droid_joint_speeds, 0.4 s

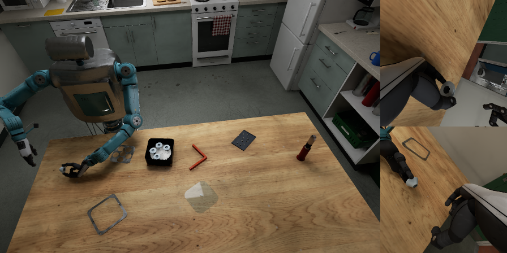R joints 40 65 -31 125 54 -71 32, 479 -291 900, 0 0 -100, 97 26 0, 38, tips 15 11 114, 15 84 115, 6 44 74. L joints 45 3 -48 67 81 -44 89, 522 -154 833, -12 -98 16, -43 19 88, 23, tips 15 -19 125, 15 -72 126, 6 -44 68. Torso joints 253. Base. Camera 1250 499 1902, -66 6 -75, 12 99 -3

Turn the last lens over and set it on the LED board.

[0.00, 0.00, 0.00, 0.00, 0.00, 0.00, 0.00, 0.61, 0.000, 0.000, 0.000, 0.000, 0.000, 0.000, 0.000, 0.000, 0.000, 0.17, 0.31, 0.16, -0.09, 0.43, -0.69, -1.00, 0.91, 0.000, 0.000, 0.000, 0.000, 0.000, 0.000, 0.000, 0.000, 0.000, 0.000, 0.000, 0.000, 0.000]
